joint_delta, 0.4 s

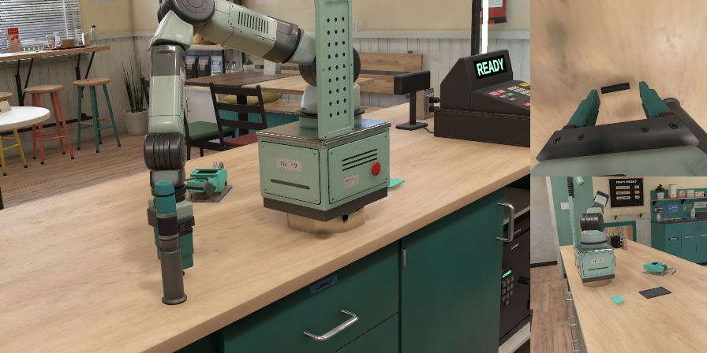R joints -63 62 30 103 -57 32 46, 35 442 38, 0 0 -100, -100 10 0, 70. Camera -1038 1251 552, 68 -69 -26, -72 -69 -5

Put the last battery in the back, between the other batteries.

R502503498498496498496496
